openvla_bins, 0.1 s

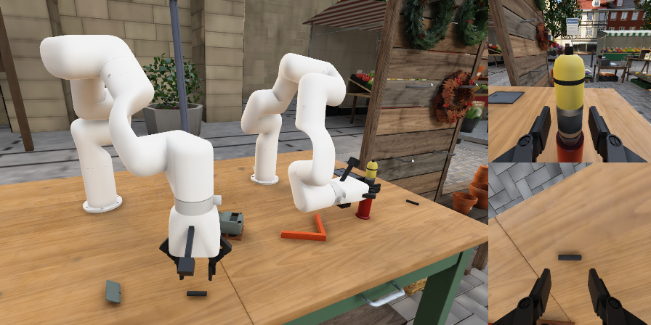R -102 227 579, -3 94 33, -100 -3 -1, 54. L 411 77 902, 89 -12 43, 45 31 -84, 54. Camera 480, 3 -94 -33

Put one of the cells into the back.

128 128 128 128 128 128 153 121 129 125 128 128 128 155
